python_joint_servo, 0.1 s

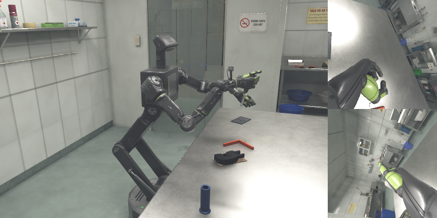R joints 49 12 -24 101 42 -44 109, 601 11 453, 21 94 27, 96 -15 -23, 0, tips 65 95 80, 22 54 83, 5 52 82, -12 49 80, -30 55 81. L joints 45 50 -44 106 39 -54 142, 612 199 220, 60 -76 -26, -54 -62 57, 4, tips 18 -33 106, 18 -60 107, 7 -43 74, -10 -40 66, -21 -39 60. Torso joints 396. Base. Camera 695 -1679 749, -35 89 -30, 93 36 -2
right.servo_j([0.864, 0.210, -0.423, 1.762, 0.737, -0.769, 1.909])
right.gripper.move(0.000)
right.move_thumb(0.065, 0.095, 0.080)
right.move_index(0.022, 0.054, 0.083)
right.move_middle(0.005, 0.052, 0.082)
right.move_ring(-0.012, 0.049, 0.080)
right.move_little(-0.030, 0.055, 0.081)
left.servo_j([0.792, 0.873, -0.773, 1.855, 0.687, -0.947, 2.483])
left.gripper.move(0.004)
left.move_thumb(0.018, -0.033, 0.106)
left.move_index(0.018, -0.060, 0.107)
left.move_middle(0.007, -0.043, 0.074)
left.move_ring(-0.010, -0.040, 0.066)
left.move_little(-0.021, -0.039, 0.060)
torso.move(0.396)
base.move(0.000, 0.000, 0.000)

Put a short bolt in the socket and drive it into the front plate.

right.servo_j([0.867, 0.211, -0.424, 1.762, 0.737, -0.774, 1.911])
right.move_thumb(0.064, 0.095, 0.080)
right.move_index(0.022, 0.054, 0.082)
right.move_middle(0.005, 0.052, 0.081)
right.move_ring(-0.012, 0.049, 0.079)
left.servo_j([0.834, 0.924, -0.796, 1.849, 0.764, -1.087, 2.422])
left.gripper.move(0.003)
left.move_thumb(0.018, -0.034, 0.107)
left.move_index(0.018, -0.060, 0.108)
left.move_middle(0.007, -0.044, 0.073)
